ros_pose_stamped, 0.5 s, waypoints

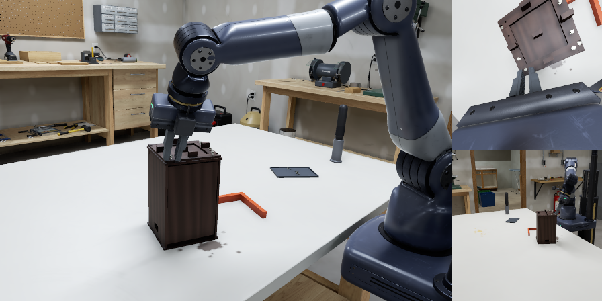R 427 420 214, 39 -10 -92, -48 -87 -11, 12. Base. Camera -118 867 436, 64 -71 -29, -73 -68 6
pose: {position: {x: 0.4274, y: 0.4196, z: 0.2140}, orientation: {x: -0.946, y: 0.253, z: -0.203, w: 0.003}}
gripper: {position: 0.0118}
base: {forward: 0.0000, left: 0.0000, turn_left: 0.000}

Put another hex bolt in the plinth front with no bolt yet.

pose: {position: {x: 0.4275, y: 0.4197, z: 0.2276}, orientation: {x: -0.945, y: 0.256, z: -0.203, w: 0.004}}
base: {forward: 0.0001, left: 0.0001, turn_left: 0.000}
